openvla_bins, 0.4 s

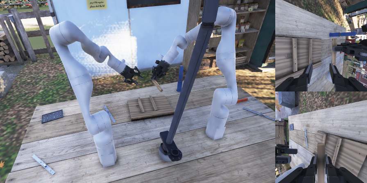R 124 -103 1251, -57 76 31, 75 33 57, 17. L 2 -84 1190, 72 46 52, 65 -71 -27, 44. Camera 1596, -5 -83 -56

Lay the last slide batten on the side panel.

77 129 145 114 133 147 1 128 128 128 128 128 128 131
